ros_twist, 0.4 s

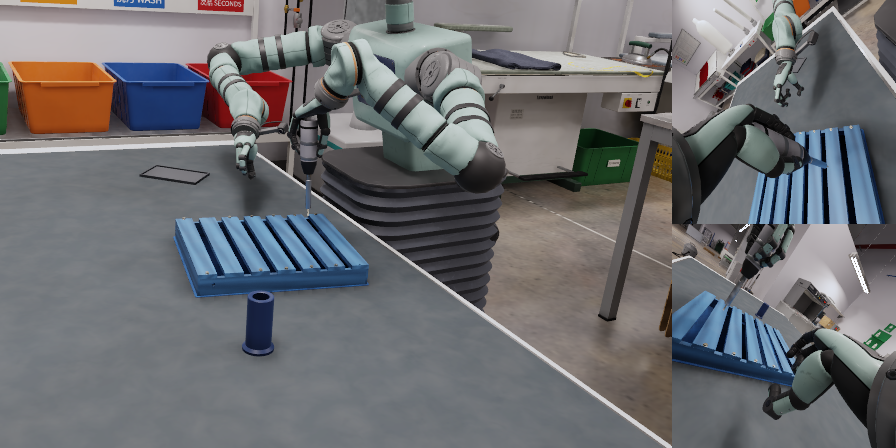R 459 78 98, 8 45 -89, 56 71 41, 28, tips 12 11 91, 13 68 91, 5 37 62. L 405 253 206, -6 1 -100, -49 87 4, 24, tips 12 -19 104, 21 -53 105, 6 -58 105. Base. Camera 1026 1486 567, -46 -82 -35, -88 46 9

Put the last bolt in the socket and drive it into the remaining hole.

right_twist: {linear: {x: -0.045, y: 0.095, z: 0.032}, angular: {x: 0.34, y: 0.51, z: -0.30}}
right_gripper: {position: 0.028}
right_thumb: {thumb_x: 0.000, thumb_y: 0.000, thumb_z: 0.000}
right_index: {index_x: 0.000, index_y: 0.000, index_z: 0.000}
right_middle: {middle_x: 0.000, middle_y: 0.000, middle_z: 0.000}
left_twist: {linear: {x: -0.070, y: 0.050, z: 0.007}, angular: {x: -0.07, y: -0.13, z: -0.34}}
left_gripper: {position: 0.009}
left_thumb: {thumb_x: 0.000, thumb_y: 0.000, thumb_z: 0.000}
left_index: {index_x: 0.000, index_y: 0.000, index_z: 0.000}
left_middle: {middle_x: 0.000, middle_y: 0.000, middle_z: 0.000}
cmd_vel: {linear: {x: 0.000, y: 0.000}, angular: {z: 0.000}}
